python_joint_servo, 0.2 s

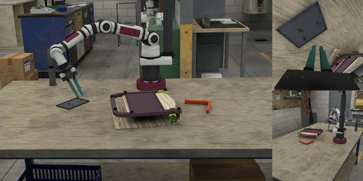R joints 56 66 51 -15 100 -113, 315 -355 62, 3 42 -91, -38 85 37, 13. Camera 2108 45 635, -95 -6 -29, -5 100 -3
arm.servo_j([0.979, 1.156, 0.888, -0.269, 1.738, -1.978])
arm.gripper.move(0.013)

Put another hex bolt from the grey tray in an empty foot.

arm.servo_j([0.984, 1.136, 0.919, -0.269, 1.655, -2.096])
